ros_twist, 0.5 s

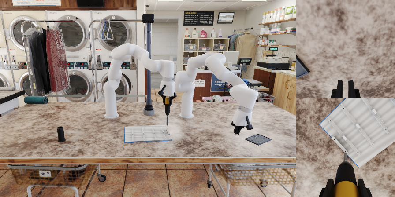R 372 129 228, -1 0 -100, -58 -82 0, 36. L 518 572 75, -15 -14 -98, 12 -98 12, 8. Camera 1715 -6 627, -96 0 -27, 0 100 0

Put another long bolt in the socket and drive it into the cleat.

right_twist: {linear: {x: 0.000, y: 0.000, z: -0.001}, angular: {x: 0.00, y: 0.00, z: 0.00}}
right_gripper: {position: 0.000}
left_twist: {linear: {x: 0.044, y: 0.187, z: -0.040}, angular: {x: 0.18, y: 0.14, z: 0.56}}
left_gripper: {position: 0.009}
